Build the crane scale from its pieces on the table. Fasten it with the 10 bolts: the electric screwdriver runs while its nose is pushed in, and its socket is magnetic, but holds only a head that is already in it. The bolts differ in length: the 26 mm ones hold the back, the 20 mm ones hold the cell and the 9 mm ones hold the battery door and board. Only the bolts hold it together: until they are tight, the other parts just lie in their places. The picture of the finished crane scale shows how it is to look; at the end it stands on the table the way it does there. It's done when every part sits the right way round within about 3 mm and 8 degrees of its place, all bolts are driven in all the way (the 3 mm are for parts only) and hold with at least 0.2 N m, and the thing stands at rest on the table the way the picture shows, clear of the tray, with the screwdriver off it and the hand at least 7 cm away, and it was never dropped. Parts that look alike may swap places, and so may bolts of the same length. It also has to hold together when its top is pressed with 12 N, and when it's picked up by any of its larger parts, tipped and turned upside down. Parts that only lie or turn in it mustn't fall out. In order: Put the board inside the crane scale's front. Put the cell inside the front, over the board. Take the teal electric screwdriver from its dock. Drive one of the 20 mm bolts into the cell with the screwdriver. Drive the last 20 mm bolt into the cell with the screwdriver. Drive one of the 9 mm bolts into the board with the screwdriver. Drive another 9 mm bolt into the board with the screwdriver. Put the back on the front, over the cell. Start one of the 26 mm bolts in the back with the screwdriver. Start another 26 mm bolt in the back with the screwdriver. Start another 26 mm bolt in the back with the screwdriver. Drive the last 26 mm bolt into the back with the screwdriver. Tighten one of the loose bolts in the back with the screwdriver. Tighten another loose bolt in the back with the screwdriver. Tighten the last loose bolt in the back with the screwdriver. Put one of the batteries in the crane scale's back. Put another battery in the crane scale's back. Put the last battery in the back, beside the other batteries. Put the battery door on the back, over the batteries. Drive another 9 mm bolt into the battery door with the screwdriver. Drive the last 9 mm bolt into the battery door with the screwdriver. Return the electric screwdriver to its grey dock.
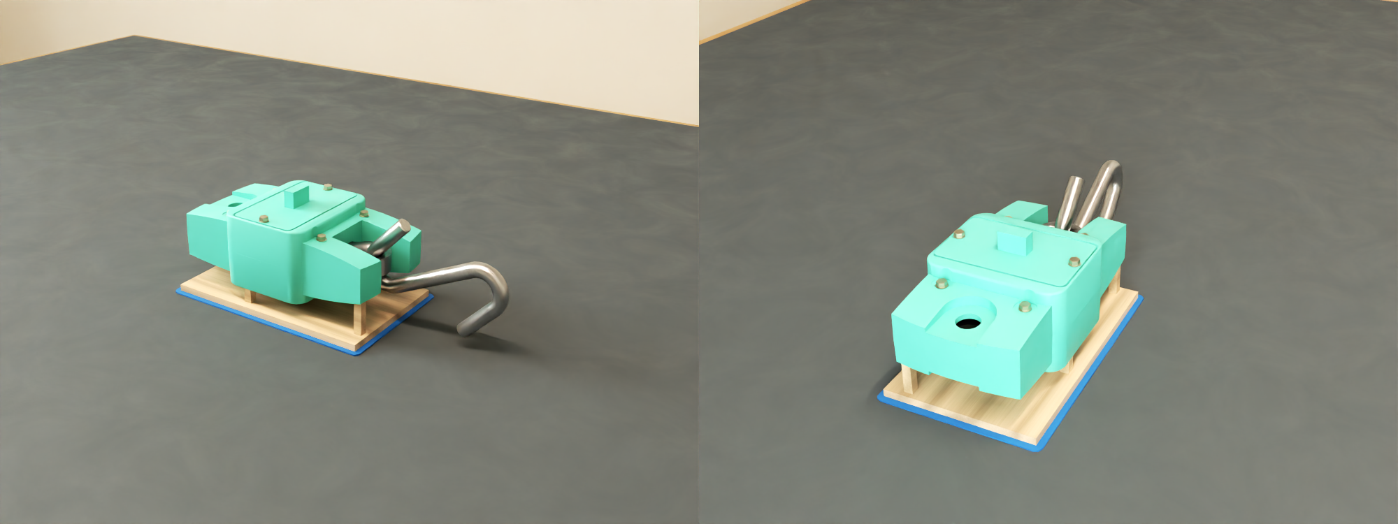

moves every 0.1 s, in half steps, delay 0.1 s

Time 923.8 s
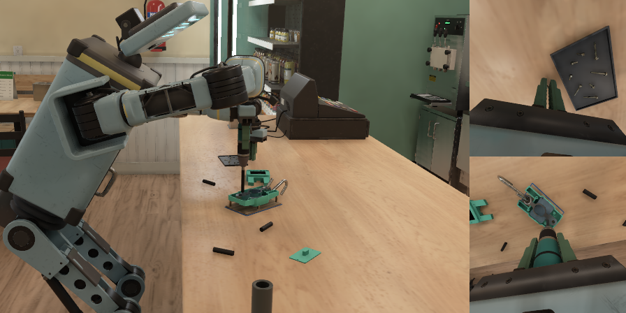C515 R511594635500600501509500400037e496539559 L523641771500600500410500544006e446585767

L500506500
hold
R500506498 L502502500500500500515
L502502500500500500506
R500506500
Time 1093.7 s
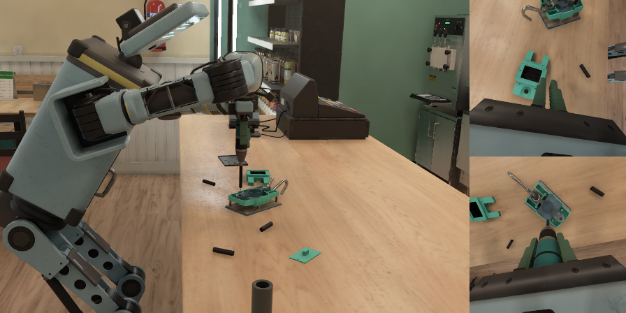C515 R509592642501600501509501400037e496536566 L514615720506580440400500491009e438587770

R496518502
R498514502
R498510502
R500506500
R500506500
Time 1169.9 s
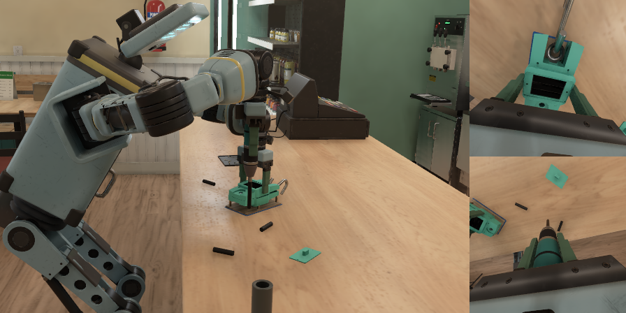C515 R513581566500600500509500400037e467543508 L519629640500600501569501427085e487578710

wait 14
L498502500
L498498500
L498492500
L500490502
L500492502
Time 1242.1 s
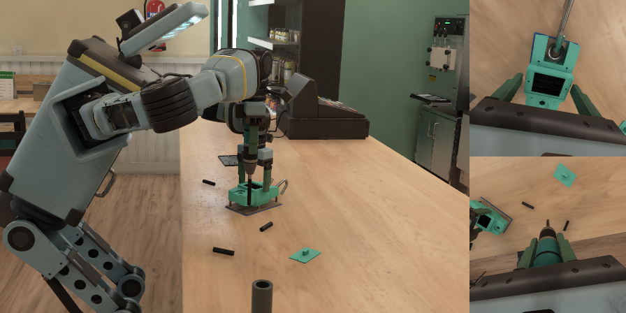C515 R514581574500600504509504400037e470542511 L519627640499600501569501427095e487577710

R507500604518500501500e541492545 L493474549500480500460
R505500612518500501500 L493484573502468500460
R504500614520500501500e542494555 L490494589500460500460
R500504614520500503500 L487502599500458500460e468502590
R500506614520500503500 L485504603500458500460
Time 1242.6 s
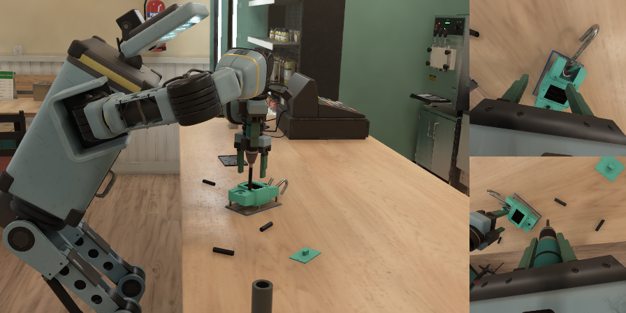C515 R516582602498598520509520402037e482540524 L517621655499600500583501445067e484576724

R504506614520500501500 L485500607500456500460
R508506614518500501500 L485500607502456500472
R507502612518500501500e533506568 L485498605502456500500
R507498610520500501500 L485498603500456500500e443492574
R509498608520500501500 L485502599500456500500
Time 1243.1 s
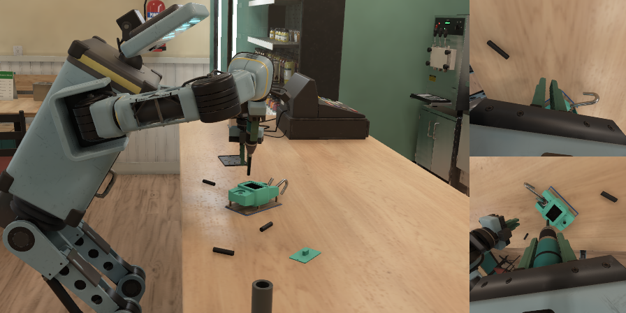C515 R517584634496593537508537407037e492542542 L513621684500600501599500484010e471576748

R511498609520500501500 L486502597500456500500
R509502610520500501500 L488502597500456502500
R507504610520500501500e515516575 L489498599500456500500
R505504610520500501500 L487498601502456500500e435484546
R505500602518500501500e509520572 L485496601500456500500
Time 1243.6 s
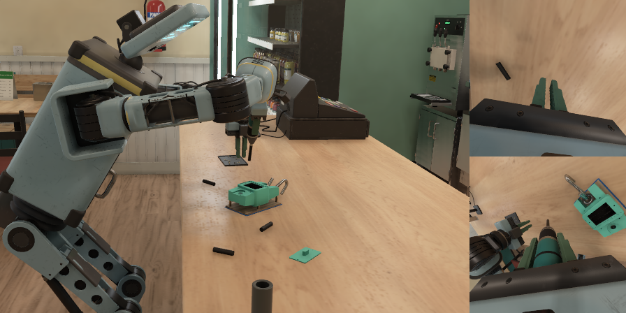C515 R519586667495584554507555417037e499548566 L509622715500600500595500530010e450574768

R506492586516500499500 L487496601500456500500e434478536
R504504564512502501500 L483506601500456502500
R505492544510502499500 L489500603502456498500
R501502522 L485510599502456500500
R501496508 L486514593500458500500
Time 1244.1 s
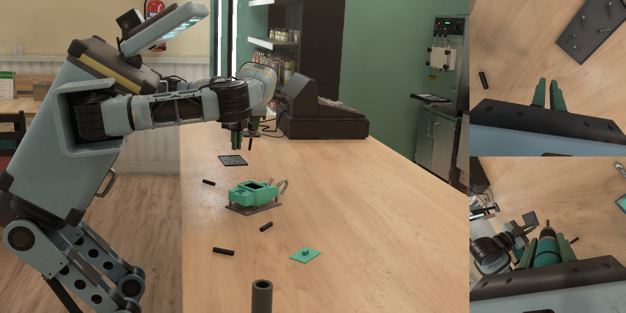C515 R520586686495577563507564423037e499550578 L505622743500600500574500567010e434570776

R500496502502500500500 L486526585500458500500
R500498500 L487540577500458500500
L488550567500462500500
L492550555502466500500
L495542542502474500500
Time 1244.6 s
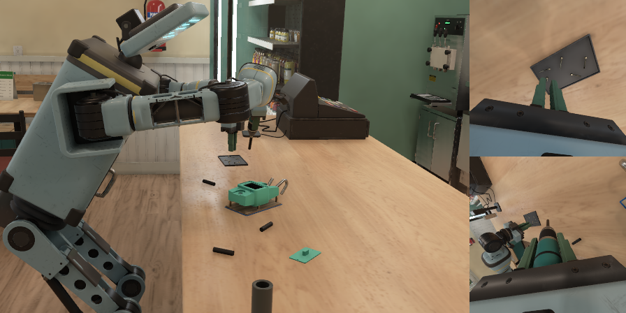C515 R520586687495577564507564424037e499551578 L502632765500600500543500590010e426571778

L496528528500482498500
L497516514500490498500
L498506506
hold
hold
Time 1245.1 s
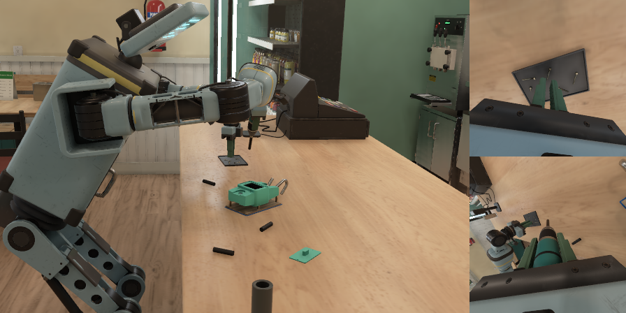C515 R520586687495577564507564424037e499551578 L501637770500600500532500595010e425572778

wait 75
L498502500
L494506500
L490510501
L486512501
L488514503
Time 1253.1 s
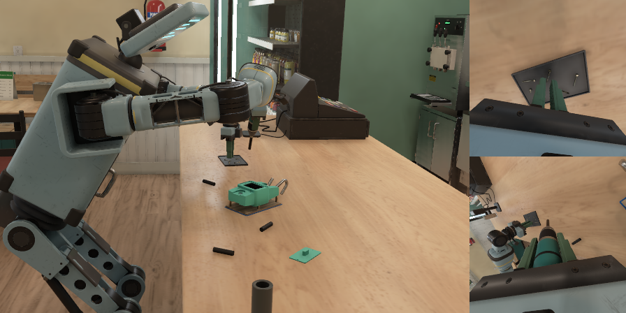C515 R520586687495577564507564424037e499551578 L500639770500600500532500595010e424572778

L494514502
L498510500
L500508500
hold
hold
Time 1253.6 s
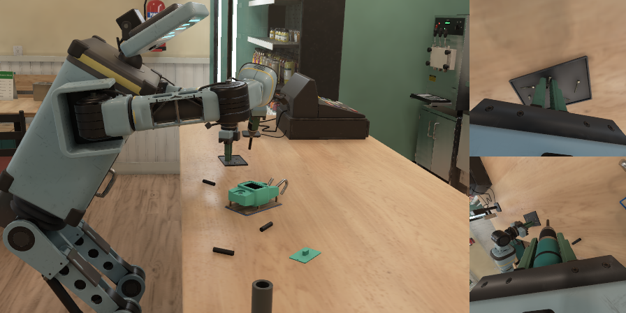C515 R520586687495577564507564424037e499551578 L499642771500600500532500595010e423572779

L500500500500502500496
hold
hold
L498500500500498500497
hold
